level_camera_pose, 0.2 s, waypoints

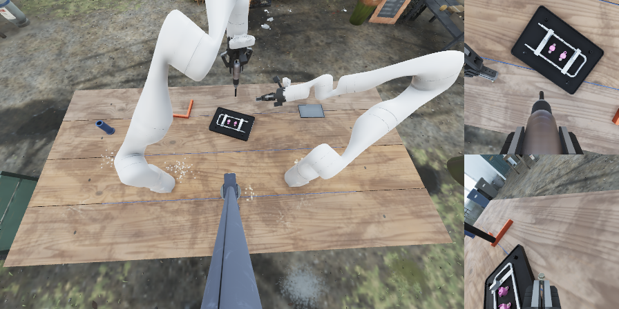R 157 700 608, -83 50 22, 54 65 53, 2. L 18 509 617, 0 100 0, -96 0 -27, 34. Camera 800, 0 93 36, 100 0 0
R539675402417550522554565553002 L505627404500600500404500473034

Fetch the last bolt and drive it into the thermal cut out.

R534675402413544524547554570000 L505627404500600500404500473000
